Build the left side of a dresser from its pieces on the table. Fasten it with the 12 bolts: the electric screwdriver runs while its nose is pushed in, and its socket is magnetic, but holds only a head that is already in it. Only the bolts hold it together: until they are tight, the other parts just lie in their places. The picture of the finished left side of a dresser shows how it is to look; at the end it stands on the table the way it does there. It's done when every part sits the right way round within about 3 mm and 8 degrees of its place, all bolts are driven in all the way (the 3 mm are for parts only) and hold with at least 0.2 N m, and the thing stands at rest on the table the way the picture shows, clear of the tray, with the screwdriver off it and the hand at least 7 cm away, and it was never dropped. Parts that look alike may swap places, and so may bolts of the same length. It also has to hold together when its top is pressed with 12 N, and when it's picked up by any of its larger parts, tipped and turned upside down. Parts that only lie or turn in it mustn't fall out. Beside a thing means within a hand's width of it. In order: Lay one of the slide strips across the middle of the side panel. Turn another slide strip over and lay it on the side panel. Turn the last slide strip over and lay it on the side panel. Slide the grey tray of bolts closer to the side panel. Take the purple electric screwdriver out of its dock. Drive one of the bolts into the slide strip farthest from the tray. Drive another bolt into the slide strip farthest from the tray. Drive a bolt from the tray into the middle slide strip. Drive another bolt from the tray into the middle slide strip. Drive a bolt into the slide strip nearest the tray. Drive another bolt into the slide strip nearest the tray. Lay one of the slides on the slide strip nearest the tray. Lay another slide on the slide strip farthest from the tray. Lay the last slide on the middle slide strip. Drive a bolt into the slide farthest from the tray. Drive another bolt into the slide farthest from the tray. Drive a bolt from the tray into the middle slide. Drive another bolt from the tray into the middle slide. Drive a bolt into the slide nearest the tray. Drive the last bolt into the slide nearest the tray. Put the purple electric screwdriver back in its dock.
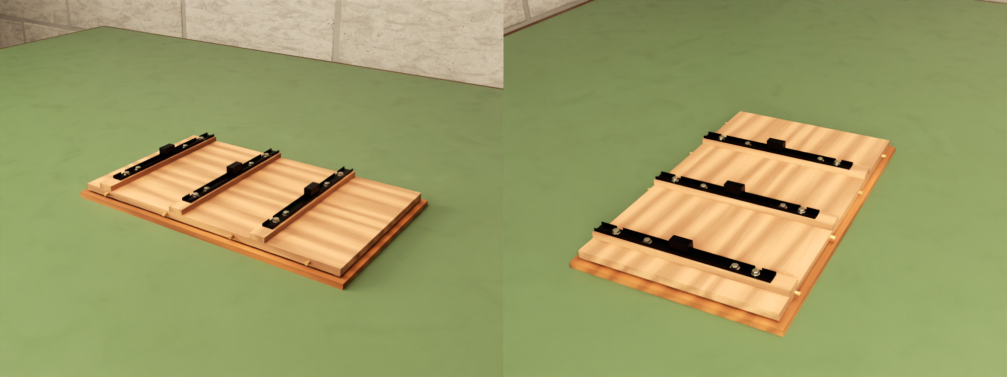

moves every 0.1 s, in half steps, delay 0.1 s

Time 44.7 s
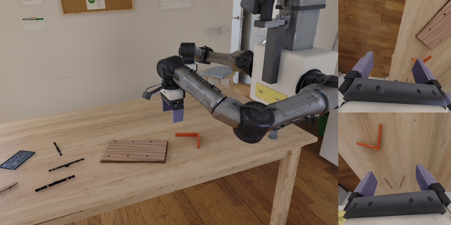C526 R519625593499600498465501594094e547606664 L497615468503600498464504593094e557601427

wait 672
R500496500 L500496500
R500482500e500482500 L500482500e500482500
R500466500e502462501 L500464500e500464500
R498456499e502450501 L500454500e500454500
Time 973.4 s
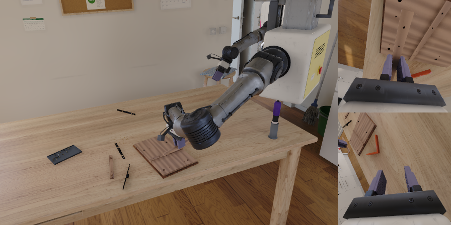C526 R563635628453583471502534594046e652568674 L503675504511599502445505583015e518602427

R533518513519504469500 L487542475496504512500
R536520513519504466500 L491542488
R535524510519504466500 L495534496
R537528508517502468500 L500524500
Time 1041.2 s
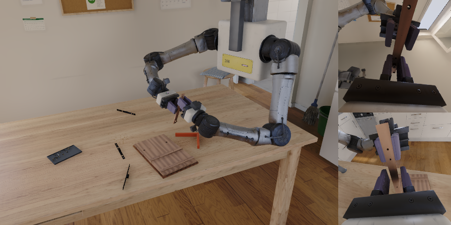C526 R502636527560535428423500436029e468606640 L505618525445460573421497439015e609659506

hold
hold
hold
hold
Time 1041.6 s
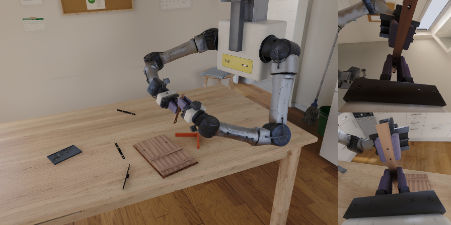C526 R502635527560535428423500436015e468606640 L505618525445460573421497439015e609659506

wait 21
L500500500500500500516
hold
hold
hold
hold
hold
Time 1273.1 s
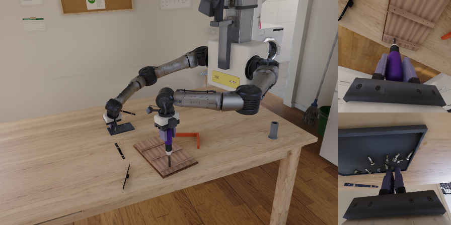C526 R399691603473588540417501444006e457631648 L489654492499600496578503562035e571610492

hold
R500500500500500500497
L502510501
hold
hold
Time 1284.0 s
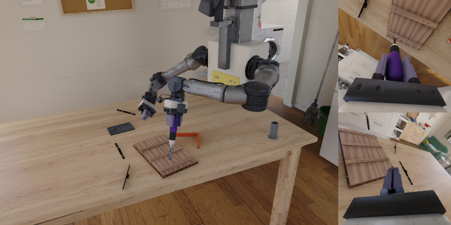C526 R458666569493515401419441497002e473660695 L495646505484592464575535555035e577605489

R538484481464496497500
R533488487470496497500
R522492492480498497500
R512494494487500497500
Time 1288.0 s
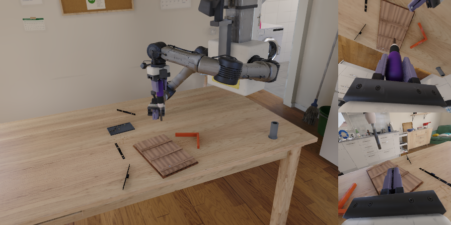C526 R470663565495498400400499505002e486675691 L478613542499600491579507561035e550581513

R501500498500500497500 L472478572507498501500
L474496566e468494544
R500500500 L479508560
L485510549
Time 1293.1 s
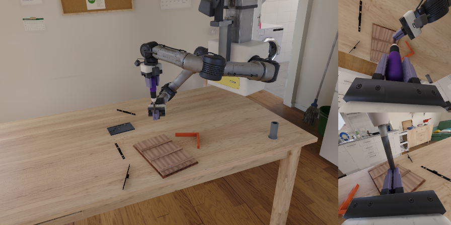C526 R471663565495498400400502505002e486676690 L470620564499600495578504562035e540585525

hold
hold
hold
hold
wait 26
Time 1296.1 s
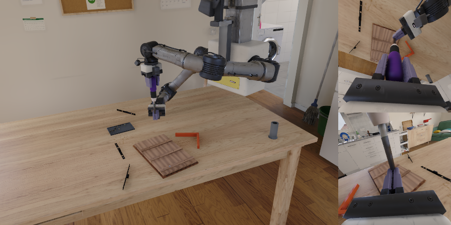C526 R471663565495498400400502505002e486675690 L470620564498600495578505562035e540585525

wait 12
R500498500500500500514 L500500500
R500498500500500500511 L500498500
L498496499
hold
hold
L500498500
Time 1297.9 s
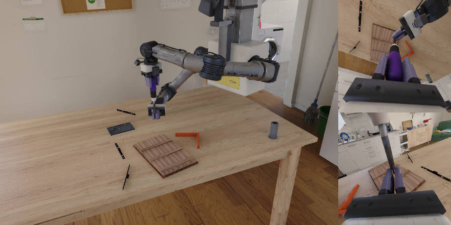C526 R471663565495498400400501505013e486676690 L470620564499600495578504562035e539585525

hold
hold
L500496500
L500492500
L501486498
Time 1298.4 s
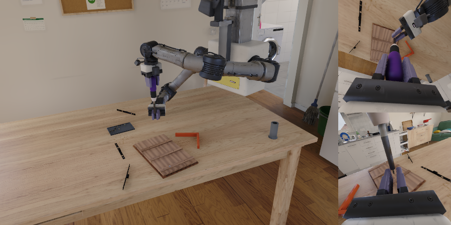C526 R471663565495498400400502505013e486676690 L470619564499600495578504562035e540585525

L502478497
L503472492
L512480479
R497500500500500500515 L524496463
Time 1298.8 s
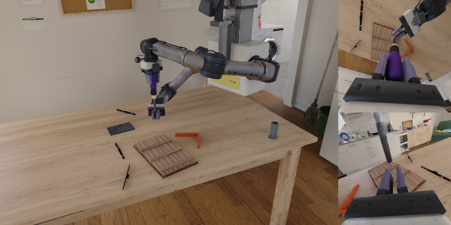C526 R471663565495498400400502505013e486676690 L471615562499600495578504562035e541583524

R496502502503500500500 L537514443e539506444
R492504504509498502500 L545526429
R484508508518496504500 L550534422
R475512513524496506500 L550538420
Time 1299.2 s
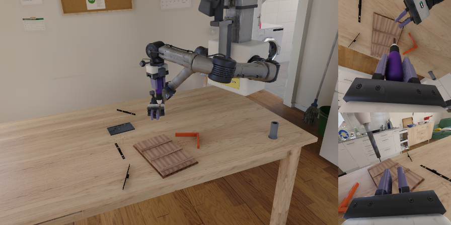C526 R469664566496505400400500504026e482672692 L481620548498600495578505562035e551586510

R466516517531496506500 L548536418e561522438
R461518518535496507500 L547536417
R460518519537494508500 L544538418
R460520522538494509500 L542540416
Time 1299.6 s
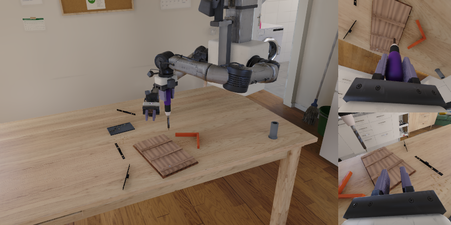C526 R461668570499528404400494499028e473660694 L491628530498600495578504562035e564592498

R462520526539494508500 L544538415e564522456
R464520527538494507500 L546536414
R462520526537494508500 L547534420
R462522523537494508500 L544536428
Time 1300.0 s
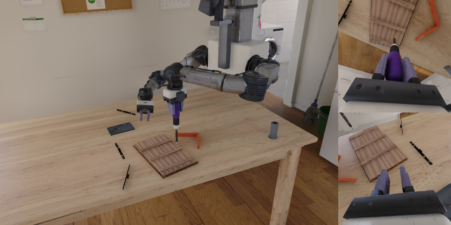C526 R453672576501554416401489493028e467650694 L500637512499600495578504562035e578597489

R460520525537494508500 L536534444
R458518525538494507500 L524530460
R458516525538494507500 L512520479
R459514524537494508500 L503512490
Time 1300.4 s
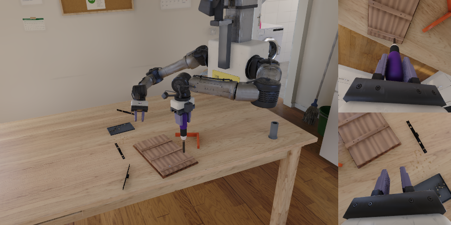C526 R444676582501575434402487485028e463644691 L506644503499600495578504562035e586601486

R460514525537494508500 L500504497e503496500
R460514525537496508500
R461516528537496508500
R459516526538494509500
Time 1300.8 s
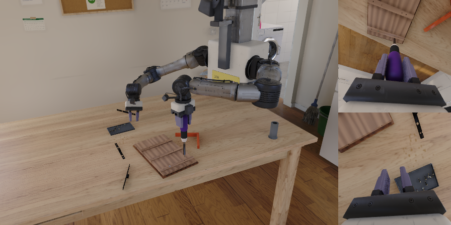C526 R435678588498590456404486477028e459640685 L506645503499600495578504562035e586601486

R459514526539494508500
R460512525537494508500
R460512525537494508500
R460512525537494508500
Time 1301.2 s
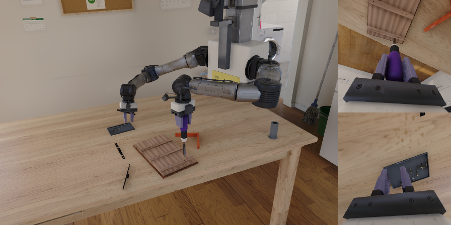C526 R427681594494598482406488469028e457636677 L506645503499600495578504562035e586601486

R458510528537496508500
R458512528537496508500
R458514528537494508500
R458512528537494508500
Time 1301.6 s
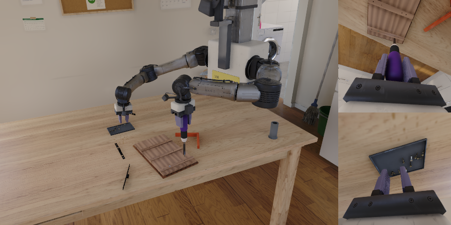C526 R418683600488599509408492462028e456633669 L506645503499600495578504562035e586601486

R459510529538494509500
R459510529537494508500
R463508525532496507500
R470506519528496506500
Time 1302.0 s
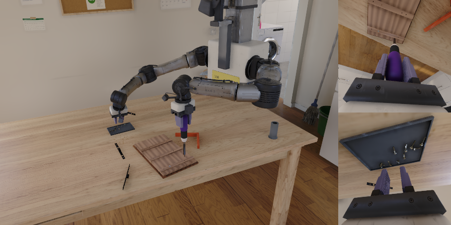C526 R409685606482592534410498457028e455631660 L506645503499600495578504562035e586601486

R479504514521496506500
R487502507513498503500
R493502502
R497500500502500501500
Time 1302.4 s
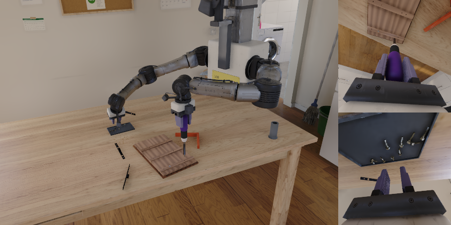C526 R406685608479588543410501456028e456631656 L506645503499600495578504562035e586601486

hold
hold
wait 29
L500500500
hold
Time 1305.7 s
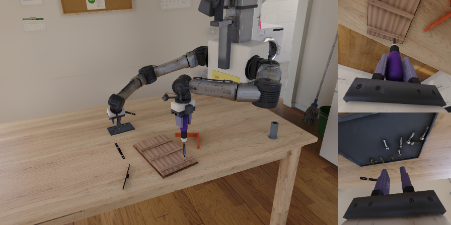C526 R406685608479588544410500456028e456631656 L506645503499600495578504562035e586601486

L500504500
L500508500
L500508500
L500508500
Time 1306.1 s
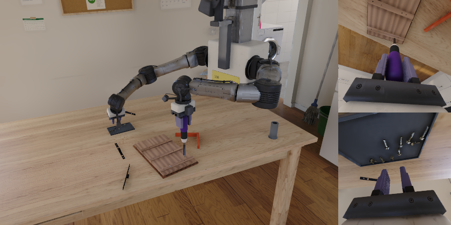C526 R406685608479588544410500456028e456631656 L506646503499600495578504562035e586602486

L500506500
L499506502
L499506502
L500506500
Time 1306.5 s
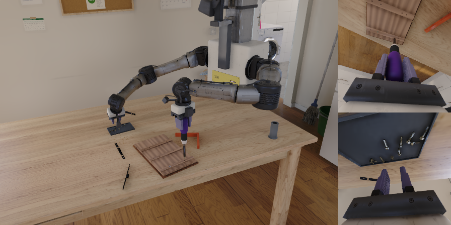C526 R406685608479588544410500456028e456631656 L506648503499600495578504562035e586603486

L500506500
L500506500
L500506500
L501504498
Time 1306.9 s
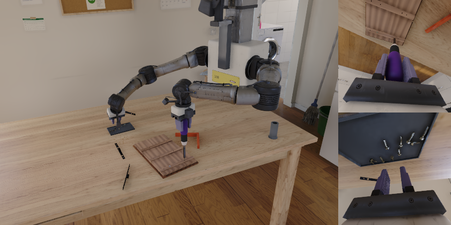C526 R406685608479588544410500456028e456631656 L506650503499600495578504562035e586604486

L501504498
L501504498
L500504500
L500502500
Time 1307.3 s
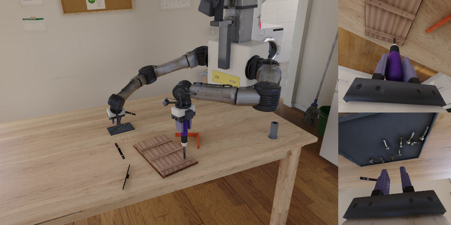C526 R406685608479588544410500456028e456631656 L506651503499600495578504562035e586604485

L500500500
hold
hold
L500498500501500498500
hold
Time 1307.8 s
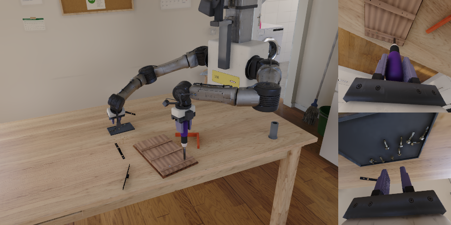C526 R406685608479588544410500456028e456631656 L506651503499600495578504562035e586605486

hold
hold
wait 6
L501498498
hold
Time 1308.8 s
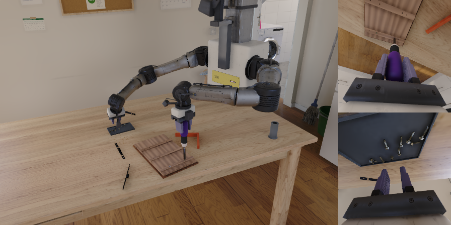C526 R406685608479588544410500456028e456631656 L506651503499600495578504562035e586605486

L500500500
hold
hold
hold
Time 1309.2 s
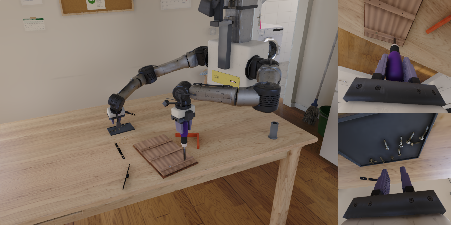C526 R406685608479588544410500456028e456631656 L506652503499600495578504562035e586605486

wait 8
L500496500
L501496498
hold
hold
L500500500
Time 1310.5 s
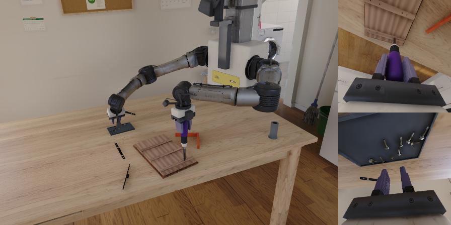C526 R406685608479588544410500456028e456631656 L506651503499600495578504562035e586605485

hold
hold
hold
hold
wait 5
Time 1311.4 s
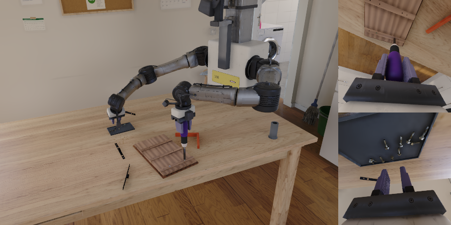C526 R406685608479588544410500456028e456631656 L506652503499600495578504562035e586605486

hold
hold
hold
hold
L500498500
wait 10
L500500500
L500504500
L500508500
L500512500
L502512501
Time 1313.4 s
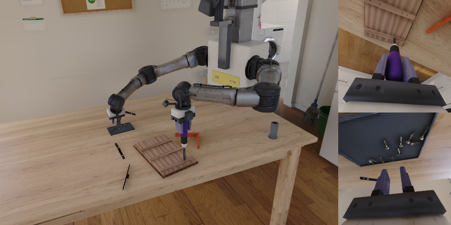C526 R405685608479588543410500456028e456631656 L506652503499600495578504562035e586605486

L502510501
hold
hold
L502510501
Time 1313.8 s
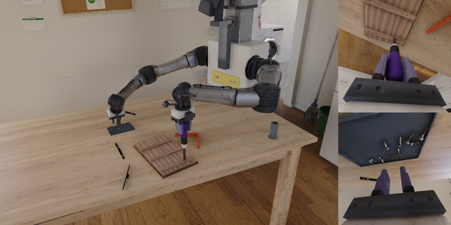C526 R406685608479588543410500456028e456631656 L506653503499600495578504562035e586605486

hold
hold
hold
hold
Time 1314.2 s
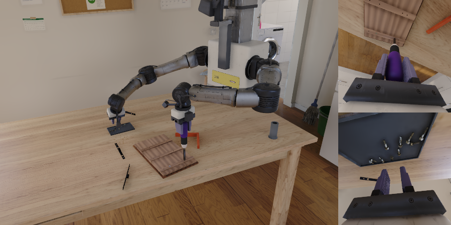C526 R406685608479588543410500456028e456631656 L506653503499600495578504562035e586605486

Le500542500
Re498494499 L502510501
Le503520500
hold
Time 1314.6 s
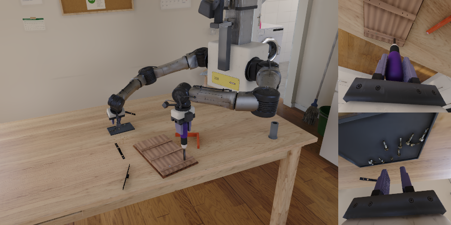C526 R406685608479587544410500456028e455630656 L506653503499600495578504562035e586609486

hold
L502508501
hold
L500510500
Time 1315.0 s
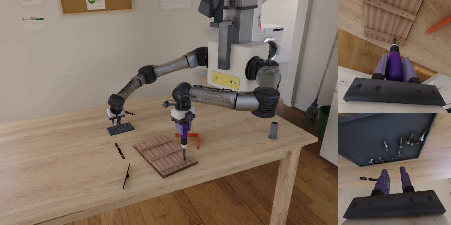C526 R406685608479588544410500456028e455631656 L506653503499600495578504562035e585610486

L502512501
hold
L502510501
hold
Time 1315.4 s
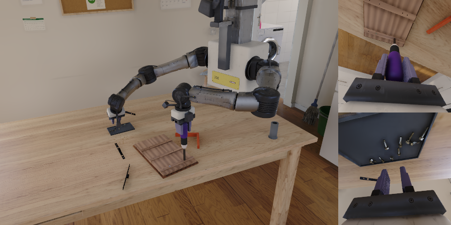C526 R405685608479588543410500456028e455631656 L506653503499600495578504562035e585610486

hold
L502510501
hold
hold
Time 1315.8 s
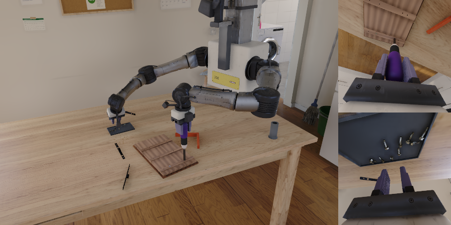C526 R405685608479588543410500456028e455631656 L506654503499600495578504562035e585611486

R502500501500500500481 L502512501
R502504501
R502506501
R501510498
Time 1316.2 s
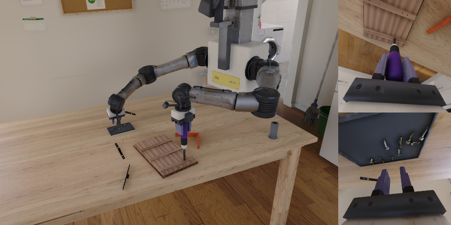C526 R406686608479588543410500456018e455631657 L506654503499600495578504562035e585611486

R502512497
R503512500
R502510501
R499510502 L502512501
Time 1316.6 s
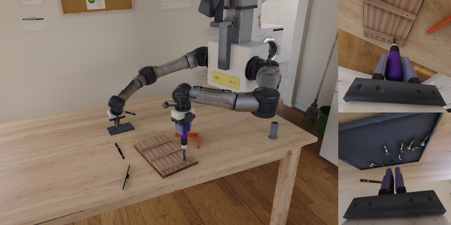C526 R406688607479588543410500456007e456632656 L506654503499600495578504562035e585611486

R499510502
R502510501
R502510501
R502510501
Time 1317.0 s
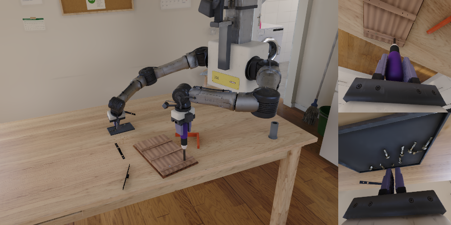C526 R406690608479588544410500456007e456633655 L506654503499600495578504562035e585611486

R500510500
R500508500 L502512501
R502506501
R502500501
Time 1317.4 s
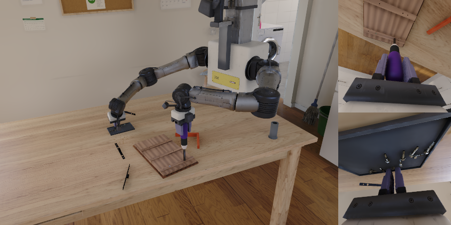C526 R406691608479588543410500456007e456634655 L506654503499600495578504562035e585611486

hold
hold
hold
hold
